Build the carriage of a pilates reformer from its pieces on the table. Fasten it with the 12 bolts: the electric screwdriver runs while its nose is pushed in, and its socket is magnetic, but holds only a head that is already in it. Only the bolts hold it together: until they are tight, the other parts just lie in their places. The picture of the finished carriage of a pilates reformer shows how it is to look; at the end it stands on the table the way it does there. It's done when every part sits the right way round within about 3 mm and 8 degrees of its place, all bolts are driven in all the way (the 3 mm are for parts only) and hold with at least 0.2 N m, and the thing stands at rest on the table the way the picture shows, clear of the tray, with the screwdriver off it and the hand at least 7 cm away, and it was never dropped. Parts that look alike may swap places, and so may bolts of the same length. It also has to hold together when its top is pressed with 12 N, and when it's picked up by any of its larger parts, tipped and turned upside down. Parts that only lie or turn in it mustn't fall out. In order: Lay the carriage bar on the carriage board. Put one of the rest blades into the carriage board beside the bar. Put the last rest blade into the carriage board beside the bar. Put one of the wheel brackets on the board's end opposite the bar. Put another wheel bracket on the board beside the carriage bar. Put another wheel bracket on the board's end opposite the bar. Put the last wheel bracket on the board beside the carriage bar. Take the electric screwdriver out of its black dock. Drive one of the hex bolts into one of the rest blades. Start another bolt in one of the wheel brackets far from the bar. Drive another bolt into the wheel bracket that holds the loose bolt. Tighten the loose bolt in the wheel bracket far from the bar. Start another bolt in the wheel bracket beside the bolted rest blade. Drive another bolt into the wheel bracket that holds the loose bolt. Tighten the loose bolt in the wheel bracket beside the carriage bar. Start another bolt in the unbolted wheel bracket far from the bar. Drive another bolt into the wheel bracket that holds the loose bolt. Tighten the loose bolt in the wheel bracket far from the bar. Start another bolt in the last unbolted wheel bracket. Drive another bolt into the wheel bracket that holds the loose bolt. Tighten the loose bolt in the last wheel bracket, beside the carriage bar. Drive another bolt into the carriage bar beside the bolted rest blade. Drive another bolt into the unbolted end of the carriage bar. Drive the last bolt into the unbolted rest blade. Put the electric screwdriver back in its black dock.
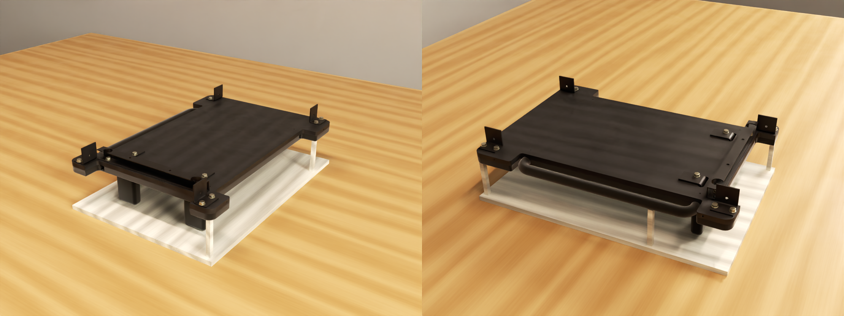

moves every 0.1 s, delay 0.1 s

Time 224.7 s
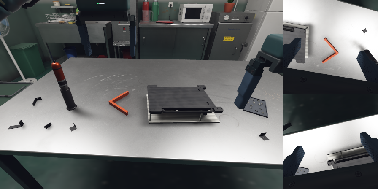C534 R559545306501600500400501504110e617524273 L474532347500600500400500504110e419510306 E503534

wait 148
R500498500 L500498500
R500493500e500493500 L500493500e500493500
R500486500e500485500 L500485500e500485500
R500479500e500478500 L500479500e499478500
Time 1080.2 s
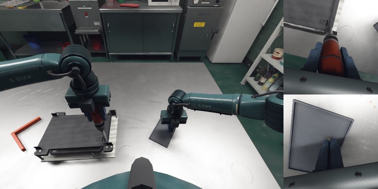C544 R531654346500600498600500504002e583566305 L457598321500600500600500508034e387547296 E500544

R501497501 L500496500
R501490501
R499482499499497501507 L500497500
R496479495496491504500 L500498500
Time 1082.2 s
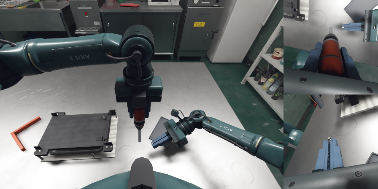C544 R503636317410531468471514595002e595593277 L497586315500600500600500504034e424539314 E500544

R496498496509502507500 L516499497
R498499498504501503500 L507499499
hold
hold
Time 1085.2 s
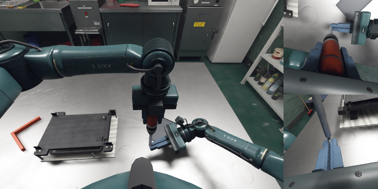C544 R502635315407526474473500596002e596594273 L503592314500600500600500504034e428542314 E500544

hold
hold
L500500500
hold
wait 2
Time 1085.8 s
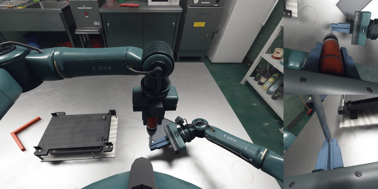C544 R502636315407526474473500596002e596594273 L503593314500600500600500504034e428542314 E500544

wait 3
L499500500
hold
L498500500
hold
hold
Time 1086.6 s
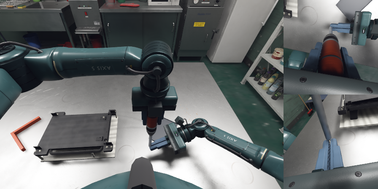C544 R502636315407526474473500596002e596594274 L502593314501600501600499504034e427542314 E500544

hold
hold
L500500500
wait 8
L501501499
L501502499
L500504499
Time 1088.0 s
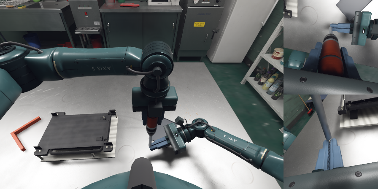C544 R502636315407526474473500596002e596594273 L503593314500600501600500504034e428543314 E500544

R500498500500500501500 L500505499
R500498500500500502500 L500505499
R499498501499500504500 L500504499
R499497500498500507500
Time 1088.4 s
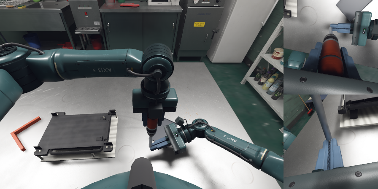C544 R502636315407525474473499596002e596594273 L503594314501600501600499504034e428543314 E500544

R499497500498500509500 L500503499
R499497500497500511500
R498497500497500513500
R499498500497500512500
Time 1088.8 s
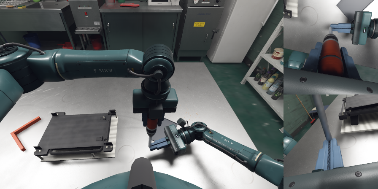C544 R502635315404512473473500596002e593598272 L503594314500600501600500504034e428543314 E500544

R499497500498500510500
R499497500498500506500
R499498499499500503500 L500502499
hold
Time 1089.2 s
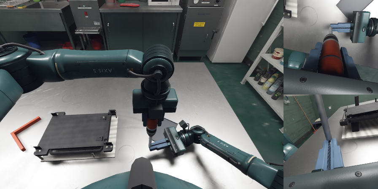C544 R501635315404500473473499596003e588601271 L503594314500600501600500504034e428543314 E500544

hold
R500498500500500500507 L500500500
L500498500
R500498500500500501500 L500498500
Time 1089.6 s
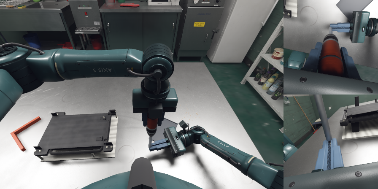C544 R501635315404500473473499596002e588601271 L503594314500600501600500504034e428543314 E500544

R500499500500500501507 L500498500
hold
R500500500500500500507 L500499500
hold
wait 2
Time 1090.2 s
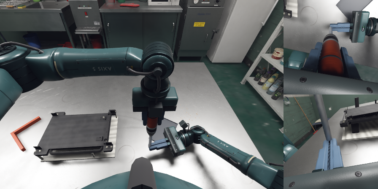C544 R501635315404499473473499596002e588601271 L503593314500600501600500504034e428543314 E500544

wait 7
R500501500500500500514
R500501500500500500510
hold
hold
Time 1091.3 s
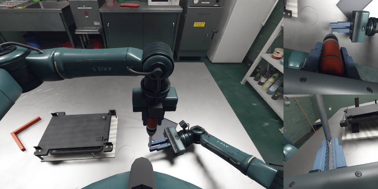C544 R501635315404499473473499596012e588601271 L503593314500600500600500504034e428543314 E500544

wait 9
R504500501 L499496500
R513500503 L497491500
R521495504499497497505 L489488502
R525486502499492494500 L475489505
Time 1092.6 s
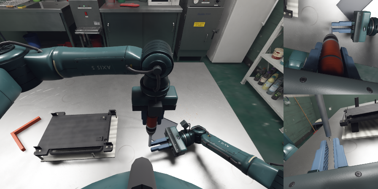C544 R505635316404500473473499596012e590600272 L502591314500600500600500504034e426541314 E500544

R528476501499488489511 L461493508
R531468501499486483500 L455495509
R534464501499486477507 L453496509
R533464501500489473500e527455516 L454495509
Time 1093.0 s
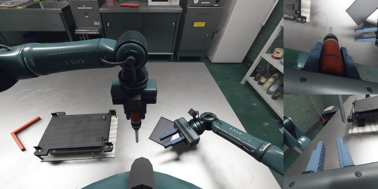C544 R518624317412518456457508590028e601586278 L485588317501600501600499504034e408541309 E500544

R532464502502494470507 L453495510
R532466503504499467500 L454494510
R533468505506504466507 L455494510
R533468508507508467500 L457494509
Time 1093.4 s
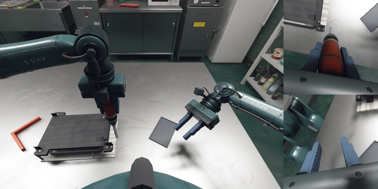C544 R532609318433558453460525588043e612567281 L465587322501600500600499504034e392541300 E500544

R531468510509513469506 L465498507
R530468510511517471500 L480505503
R528470509512519474506 L493508501
R528470510513521476500 L499505500
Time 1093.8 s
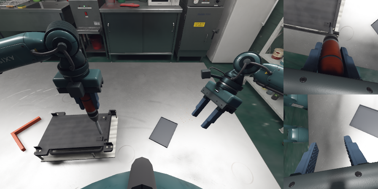C544 R545596323459588476491522597056e618553278 L453588324501600500600499504034e385542294 E500544

R525473509513521480500
R519479507511518486500
R512487504508512491500
hold
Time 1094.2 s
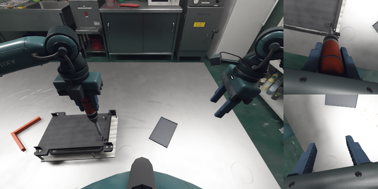C544 R555585327481598503523502597057e620547275 L452589324500600500600500504034e385542294 E500544

R501499500501501499506
hold
hold
R500500500499500500497
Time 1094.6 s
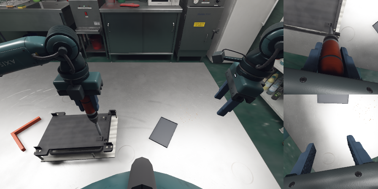C544 R556585327483598505525499597063e621547275 L452589324500600500600500504034e385542294 E500544

hold
hold
L500499500
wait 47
L500499500
L496502501
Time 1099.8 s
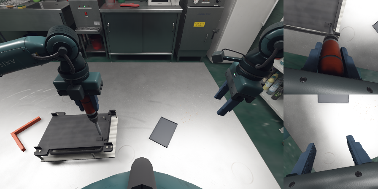C544 R556585327483598504525500597060e620547275 L452589324500600500600500504034e385542294 E500544

L492506503
L493509503
L496511502
R500500500 L499510501
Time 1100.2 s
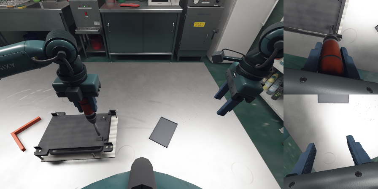C544 R556585327483598504525500597060e620547275 L450593325500600500600500504034e383544292 E500544

L500508500
L501505500
L501504500
hold
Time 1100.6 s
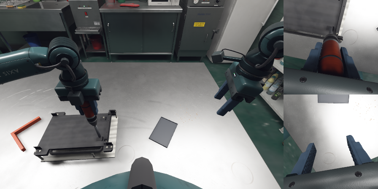C544 R556585327483598504525500597060e620547276 L450595325500600500600500504034e383545292 E500544

L500500500
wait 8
L499499499
L499500499
L500501499
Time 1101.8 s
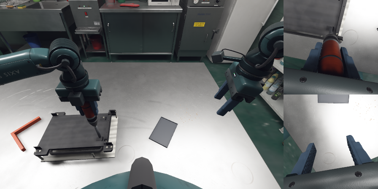C544 R556585327483598504525500597060e620547276 L450596325500600500600500504034e383546292 E500544

hold
L500500500
hold
hold
hold
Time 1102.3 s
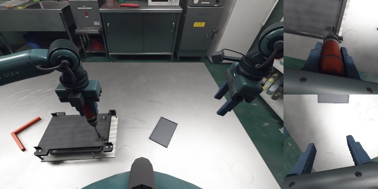C544 R556585327483598504525500597060e620547276 L450596325500600500600500504034e383546292 E500544

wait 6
L501500500
L501500499
L500500499
L499500499
hold
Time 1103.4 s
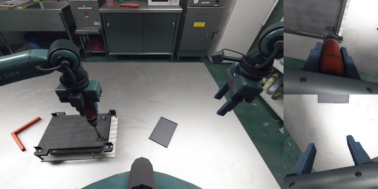C544 R556585327483598504525500597060e620547276 L450596325500600501600500504034e383546292 E500544

L499499500
L499499501
L500499501
hold
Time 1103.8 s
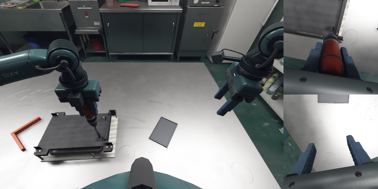C544 R556585327483598504525500597060e620547276 L450596325501600500600499504034e383546292 E500544

L501499500
L501500500
L501500499
L501500498
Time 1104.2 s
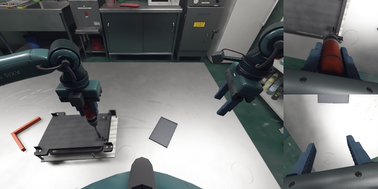C544 R556585327483598504525500597060e620547276 L450596325500600500600500504034e383546292 E500544

L499500498
L498499499
L498499501
hold
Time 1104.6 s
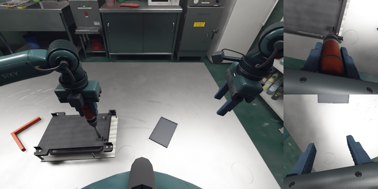C544 R556585327483598504525500597060e620547276 L450596325501600501600499504034e382546291 E500544

L500500501
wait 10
L500500500
L500501499
L500503499
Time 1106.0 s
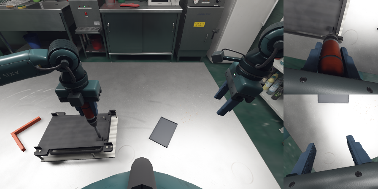C544 R556585327483598504525500597060e620547276 L450596325501600500600499504034e383546292 E500544

L500504499
L500505500
L500505499
L500505499
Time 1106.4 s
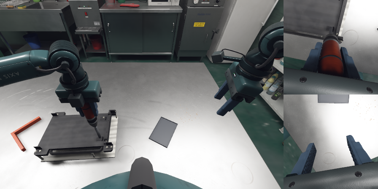C544 R556585327483598504525500597060e620547276 L450597325500600501600500504034e383546292 E500544

hold
hold
hold
hold
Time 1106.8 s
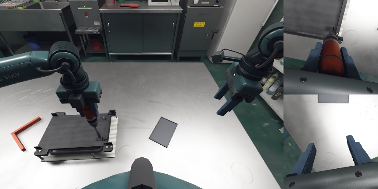C544 R556585327483598504525500597060e620547276 L450597325500600501600500504034e383546292 E500544

L499505499
hold
hold
hold
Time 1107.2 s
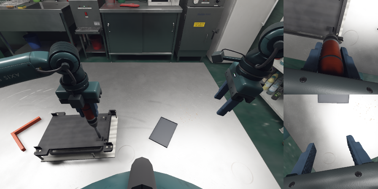C544 R556585327483598504525500597060e620547276 L450598325501600501600499504034e382546292 E500544

hold
hold
hold
hold
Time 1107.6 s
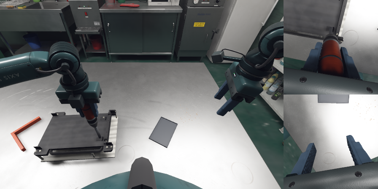C544 R556585327483598504525500597060e620547276 L450598325501600501600499504034e382546291 E500544

hold
hold
L500505500
hold
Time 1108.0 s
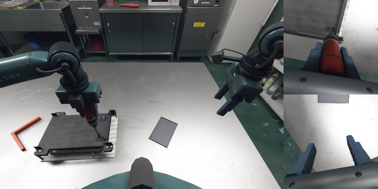C544 R556585327483598504525500597060e620547276 L450598325501600501600499504034e382546292 E500544

hold
L499504499
hold
hold
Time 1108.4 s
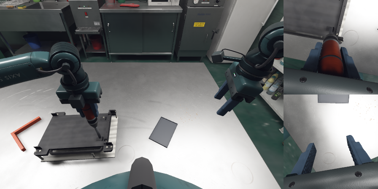C544 R556585327483598504525500597060e620547276 L450598325501600501600499504034e382546291 E500544

L499505499
hold
L500505499
hold
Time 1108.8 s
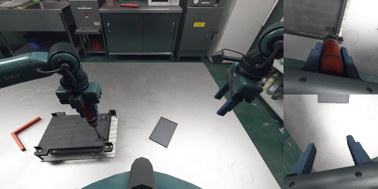C544 R556585327483598504525500597060e620547276 L450598325501600501600499504034e382547291 E500544

hold
hold
hold
hold
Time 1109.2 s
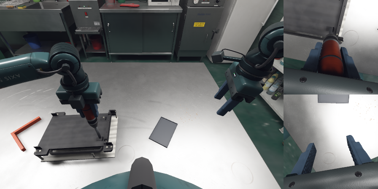C544 R556585327483598504525500597060e620547276 L450598325500600501600499504034e382547292 E500544

hold
hold
hold
hold
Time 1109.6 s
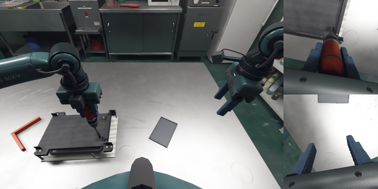C544 R556585327483598504525500597060e620547276 L450598325500600501600499504034e382547292 E500544

hold
hold
hold
L500502499
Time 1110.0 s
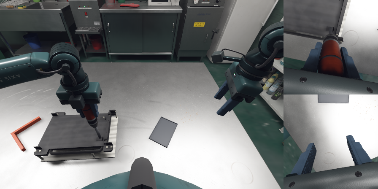C544 R556585327483598504525500597060e620547276 L450598325500600501600499504034e382547292 E500544

L500499500
L500498500
L500499500
hold
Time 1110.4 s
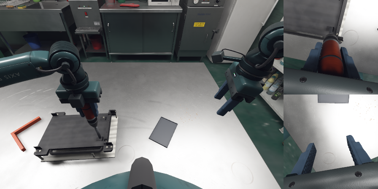C544 R556585327483598504525500597060e620547276 L450597325500600501600500504034e383546292 E500544

hold
hold
hold
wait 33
L500500500499498500500
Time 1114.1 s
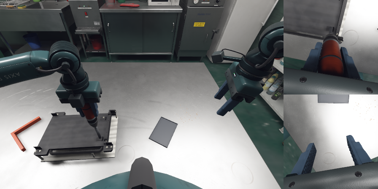C544 R556585327483598504525500597060e620547276 L450597325500600501600500504034e383546292 E500544

L500499500499496500500
hold
L500498499500499500500
L500497500
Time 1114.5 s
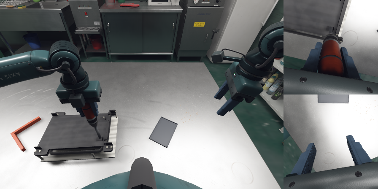C544 R556585327483598504525500597060e620547275 L450597325500600500600500508034e383546292 E500544

Le501495501
L500496500
hold
L500495500
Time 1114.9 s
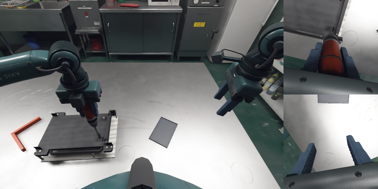C544 R556585327483598504525500597060e620547276 L450597325500600500600500508034e383545292 E500544

L500493500
L500485500500501500500
L499477501500502500500
L493473502500503500500
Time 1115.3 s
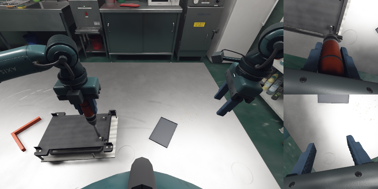C544 R556585327483598504525500597060e620547275 L450593325500600500600500507034e383544292 E500544

L484475502500503500500
L468484501
L455493501
L448498501
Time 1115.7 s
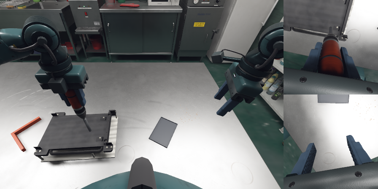C544 R556585327483598504525500597060e620547275 L440584326501600500600499504034e379541288 E500544

L447498501
L448497501500501501500
L449496502
L448497503
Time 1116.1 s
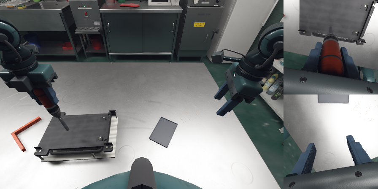C544 R556585327483598504525500597060e620547275 L414583326500600500600500503034e367541270 E500544

L448498503
L448497502
L448496502
L449497502500501500500
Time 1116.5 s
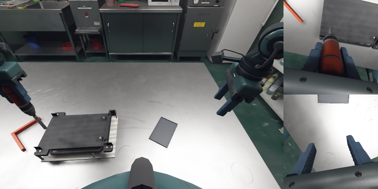C544 R556585327483598504525500597060e620547275 L391583327500600500600500503034e364541260 E500544

L450499502
L451498501
L449496500
L448497500
